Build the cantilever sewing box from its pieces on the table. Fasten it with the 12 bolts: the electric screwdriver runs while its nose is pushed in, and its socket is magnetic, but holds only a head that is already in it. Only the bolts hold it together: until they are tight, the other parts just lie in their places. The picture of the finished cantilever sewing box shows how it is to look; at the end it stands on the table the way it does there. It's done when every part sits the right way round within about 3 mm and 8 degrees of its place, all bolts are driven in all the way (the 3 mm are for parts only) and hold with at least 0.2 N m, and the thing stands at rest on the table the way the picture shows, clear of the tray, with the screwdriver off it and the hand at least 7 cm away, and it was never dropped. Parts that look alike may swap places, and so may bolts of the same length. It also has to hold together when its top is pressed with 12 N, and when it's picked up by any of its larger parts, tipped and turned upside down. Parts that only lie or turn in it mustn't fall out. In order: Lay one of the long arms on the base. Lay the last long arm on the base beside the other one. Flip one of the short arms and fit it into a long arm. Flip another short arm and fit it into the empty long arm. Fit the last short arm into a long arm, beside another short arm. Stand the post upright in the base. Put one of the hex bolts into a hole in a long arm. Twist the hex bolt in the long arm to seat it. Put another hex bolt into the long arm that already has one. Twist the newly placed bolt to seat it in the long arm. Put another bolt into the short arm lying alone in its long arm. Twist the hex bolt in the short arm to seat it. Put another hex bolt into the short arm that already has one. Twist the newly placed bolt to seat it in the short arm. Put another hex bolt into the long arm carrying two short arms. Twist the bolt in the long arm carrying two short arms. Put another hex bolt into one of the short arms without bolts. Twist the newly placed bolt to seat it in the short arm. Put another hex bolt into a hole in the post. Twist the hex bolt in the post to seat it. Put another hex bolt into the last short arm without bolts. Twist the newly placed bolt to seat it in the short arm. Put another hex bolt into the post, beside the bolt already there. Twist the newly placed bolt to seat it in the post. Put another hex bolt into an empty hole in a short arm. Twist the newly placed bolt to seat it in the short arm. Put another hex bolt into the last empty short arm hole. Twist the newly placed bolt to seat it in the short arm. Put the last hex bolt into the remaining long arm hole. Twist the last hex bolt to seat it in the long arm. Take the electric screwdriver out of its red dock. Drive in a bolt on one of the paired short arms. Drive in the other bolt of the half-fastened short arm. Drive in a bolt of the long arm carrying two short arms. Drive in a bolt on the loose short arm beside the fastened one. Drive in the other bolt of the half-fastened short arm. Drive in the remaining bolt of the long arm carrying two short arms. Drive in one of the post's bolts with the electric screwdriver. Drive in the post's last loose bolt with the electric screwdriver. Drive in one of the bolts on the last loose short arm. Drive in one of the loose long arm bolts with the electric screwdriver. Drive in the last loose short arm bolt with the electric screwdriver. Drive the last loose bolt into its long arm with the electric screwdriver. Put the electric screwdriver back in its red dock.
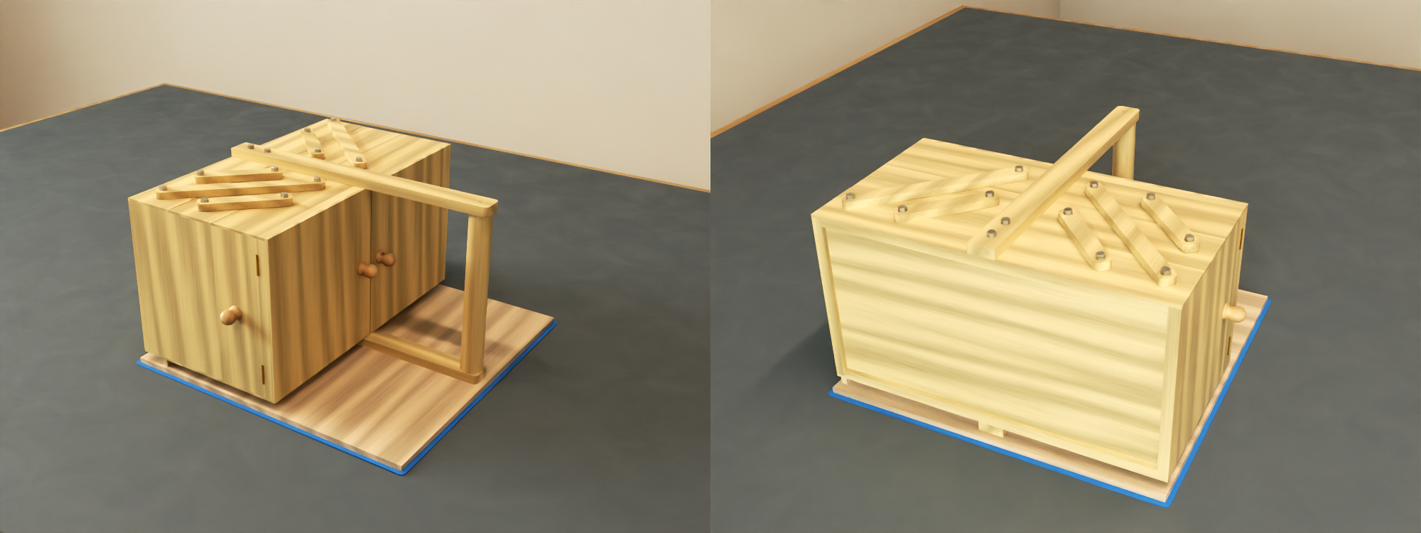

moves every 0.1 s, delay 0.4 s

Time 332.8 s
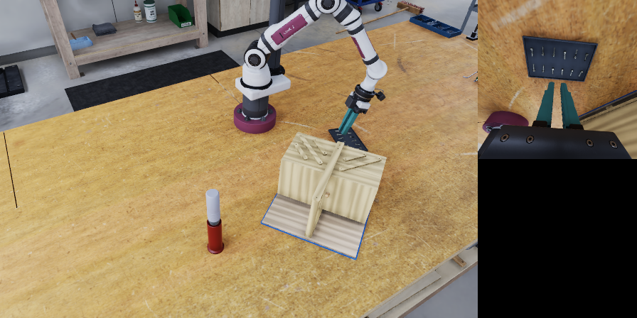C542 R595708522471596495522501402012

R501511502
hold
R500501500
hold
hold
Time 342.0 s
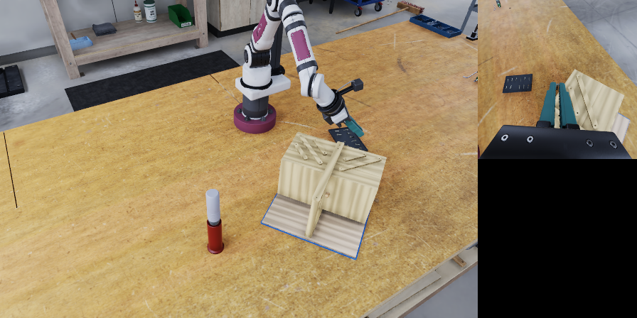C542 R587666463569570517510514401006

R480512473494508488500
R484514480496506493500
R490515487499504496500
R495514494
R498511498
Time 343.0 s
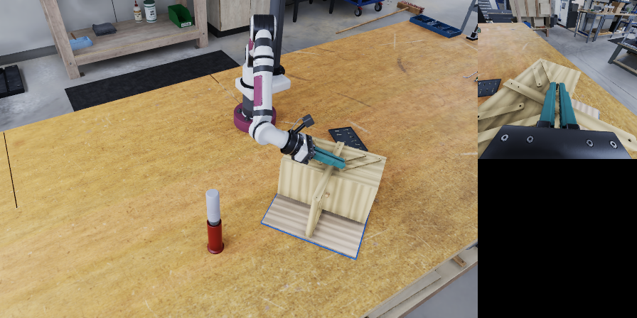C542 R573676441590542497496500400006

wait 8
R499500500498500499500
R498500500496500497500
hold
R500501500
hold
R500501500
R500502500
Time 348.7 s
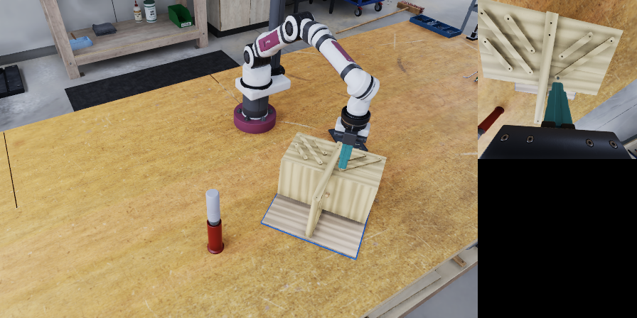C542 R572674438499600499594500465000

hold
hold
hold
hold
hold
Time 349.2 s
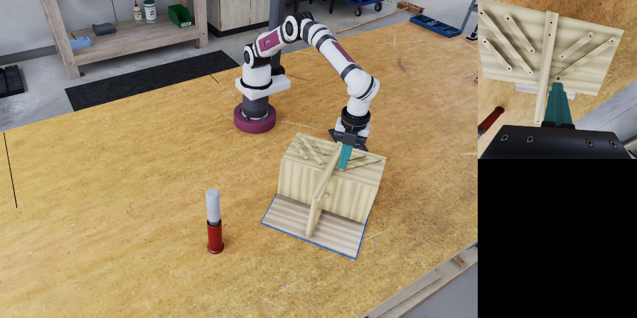C542 R572675438499600499594500465000

hold
hold
R502501504
R504503509
R503503508
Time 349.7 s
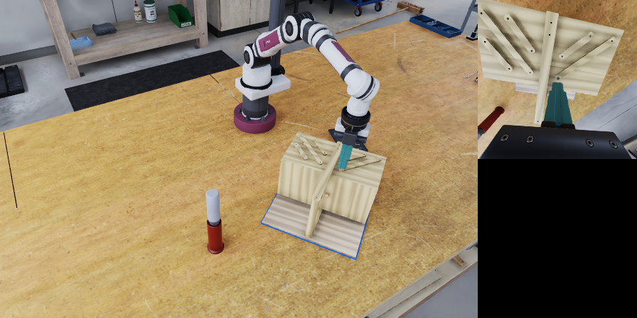C542 R572675438499600499594500465000

R502503504
R501503501
R500503501
hold
R500502500
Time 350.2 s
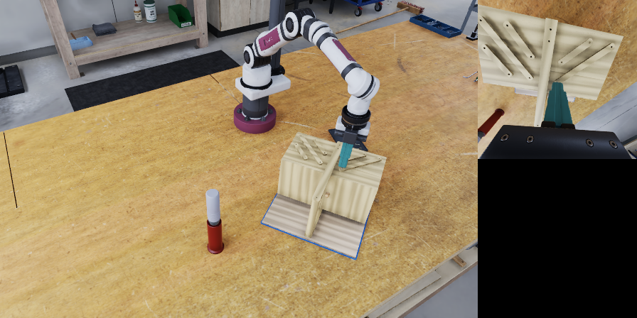C542 R573676440499600498594500465000

R500502500
hold
hold
R500502500500499500500
R500502500500483500500
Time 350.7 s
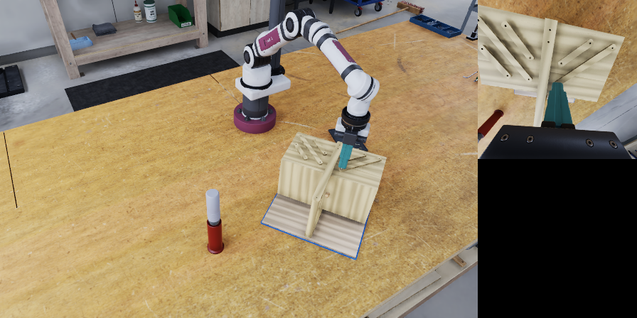C542 R574677441499600499594500465000

R500502500500462501500
R500502500500451501500
R500502500501448500500
R500502500501447500500
R500502500500446500500
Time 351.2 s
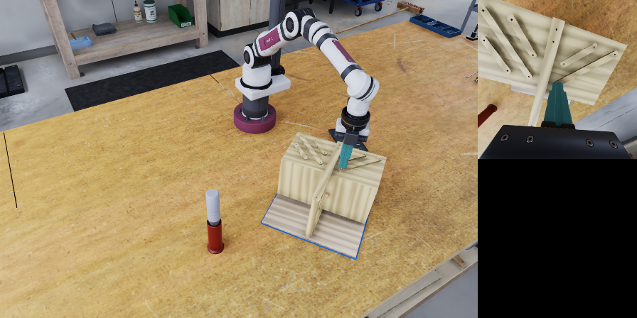C542 R574677441499600498599500483000

R500502500500446500500
R500502500500447500500
R500502500500447500500
R500502500499447500500
R500502500499447500500
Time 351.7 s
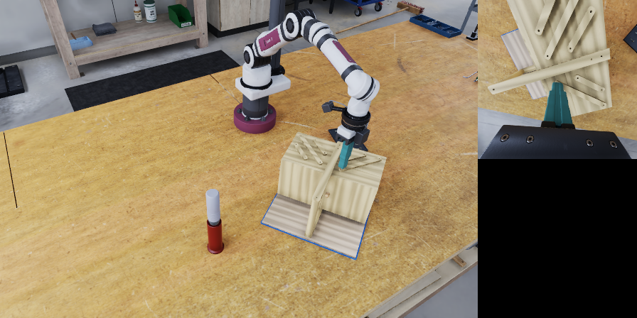C542 R574677441501600499575500566000

R500502500500446501500
R500502500500446501500
R500502500500447500500
R500502500500447500500
R500502500500448500500
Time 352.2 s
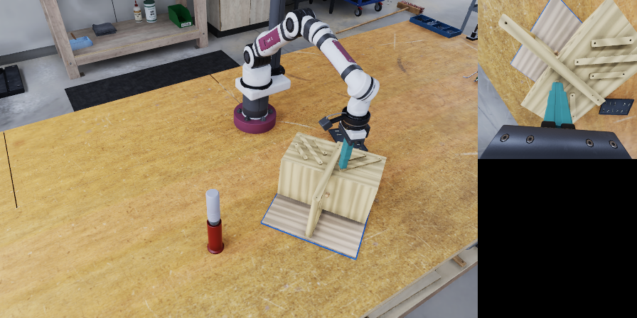C542 R574677442502600499474501596000

R500502500500463500500
R500502500500484500500
hold
hold
hold
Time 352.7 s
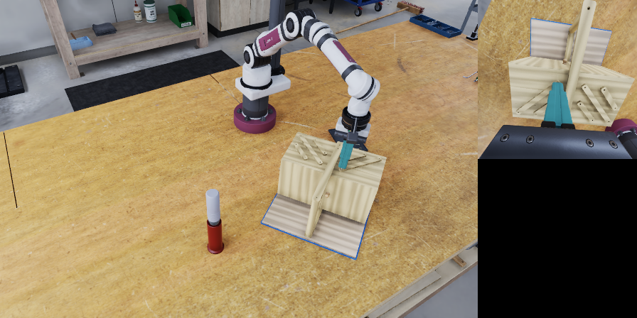C542 R573677442501600501408501539000

R500502500500504500500
R500502500500523500500
R500502500501542500500
R500502501501551500500
R500502501500554500500
R500502500500554500500
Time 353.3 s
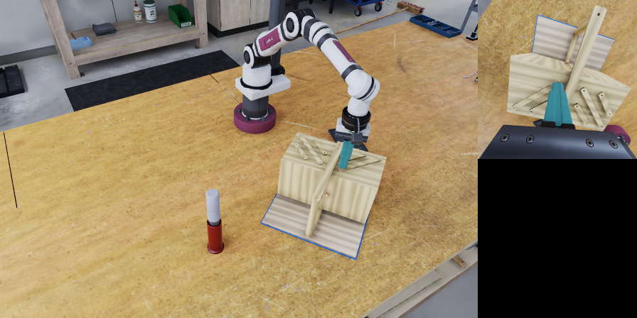C542 R573677442501600501404501528000

R500502500500554500500
R500502500500554500500
R500502500500554500500
R500502500501553500500
R500502501501553500500
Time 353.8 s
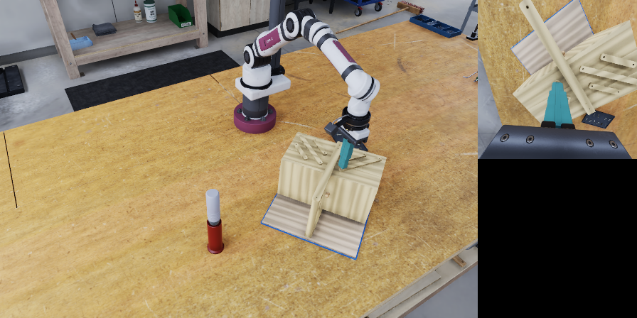C542 R574677442502600500464501593000

R499502501500554500500
R500502500500554500500
R500502500500553500500
R500502500500553500500
R500502500500554500500
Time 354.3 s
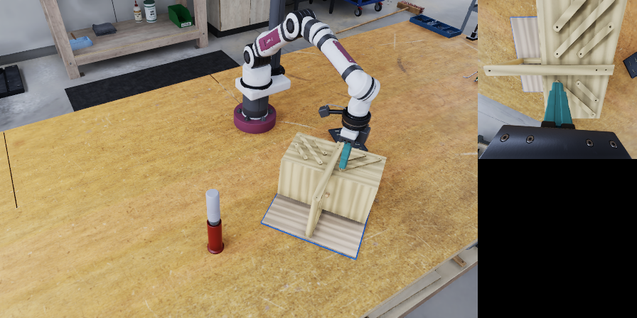C542 R574677441501600498560501580000

R500502500500554499500
R500502500500553499500
R500502501500553500500
R500502501500554500500
R500502500500554499500
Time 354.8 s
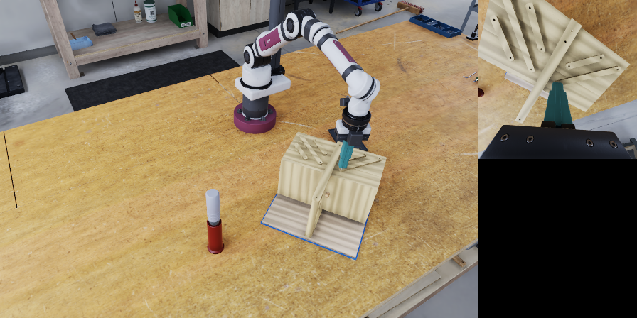C542 R574677441499600498600501490000

R500502500500553499500
R500502500500553500500
R500502500500554500500
R500502500500554500500
R500502500500553500500
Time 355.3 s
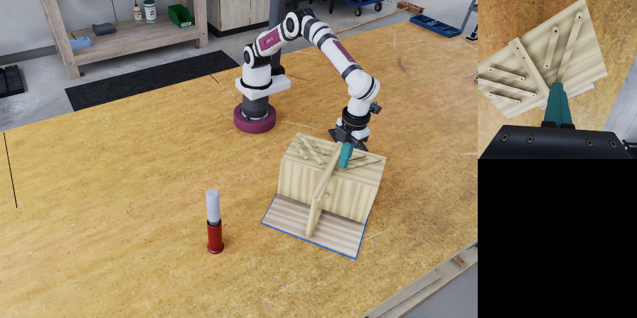C542 R573677441498600500544500410000

R500502500500554500500
R499502500500554500500
R499502500500550500500
R500502500500531500500
R500502500500511500500
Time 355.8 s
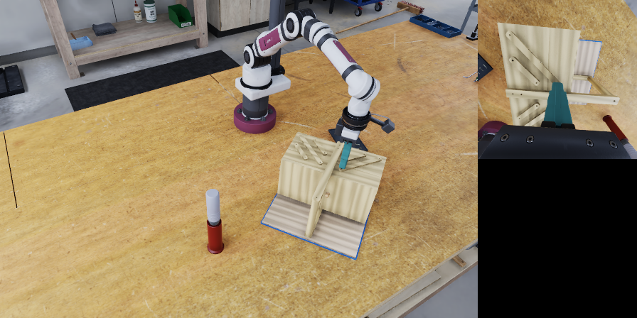C542 R573677441499600501447501415000

hold
hold
hold
hold
hold
